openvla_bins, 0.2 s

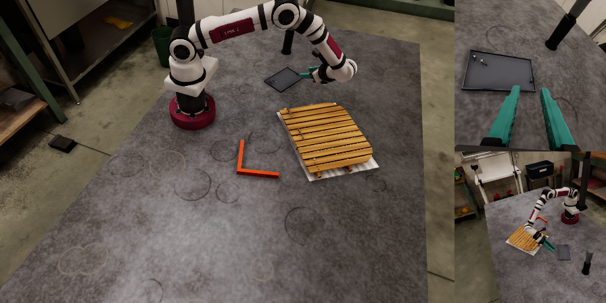R 316 -314 1094, -22 -25 94, 83 -56 5, 32. Camera 745, 0 -61 -79

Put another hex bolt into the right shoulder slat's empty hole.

121 114 151 126 111 166 102
